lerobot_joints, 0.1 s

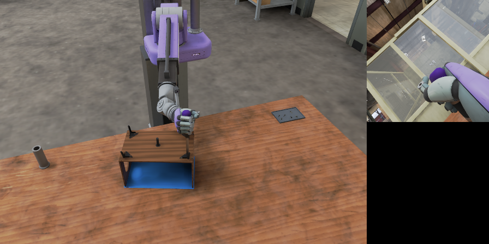R joints 17 75 104 135 -41 -54, 797 -84 351, 65 75 12, 70 -66 27, 0, tips 36 65 102, 19 31 74, 5 29 74, -8 26 69, -20 27 69. Torso joints 695. Base. Camera 1567 -364 1031, -74 20 -64, 29 96 -3
{"j1.pos": 16.8, "j2.pos": 75.0, "j3.pos": 103.8, "j4.pos": 135.1, "j5.pos": -40.8, "j6.pos": -53.7, "grip.pos": 0, "thumb_x.pos": 36.2, "thumb_y.pos": 65.0, "thumb_z.pos": 102.1, "index_x.pos": 19.1, "index_y.pos": 31.5, "index_z.pos": 73.5, "middle_x.pos": 5.5, "middle_y.pos": 29.2, "middle_z.pos": 74.1, "ring_x.pos": -8.2, "ring_y.pos": 25.7, "ring_z.pos": 69.4, "little_x.pos": -20.1, "little_y.pos": 27.2, "little_z.pos": 69.4, "t1.pos": 695.0, "forward.pos": 0.0, "left.pos": 0.0, "turn_left.pos": 0.0}

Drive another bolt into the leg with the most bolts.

{"j1.pos": 16.6, "j2.pos": 74.6, "j3.pos": 105.1, "j4.pos": 136.1, "j5.pos": -41.2, "j6.pos": -54.2, "grip.pos": 0, "thumb_x.pos": 34.1, "thumb_y.pos": 68.5, "thumb_z.pos": 100.3, "index_x.pos": 19.9, "index_y.pos": 30.4, "index_z.pos": 63.5, "middle_x.pos": 5.5, "middle_y.pos": 29.7, "middle_z.pos": 72.9, "ring_x.pos": -9.2, "ring_y.pos": 28.7, "ring_z.pos": 53.4, "little_x.pos": -17.1, "little_y.pos": 27.1, "little_z.pos": 53.4, "t1.pos": 694.7, "forward.pos": 0.0, "left.pos": 0.0, "turn_left.pos": 0.0}
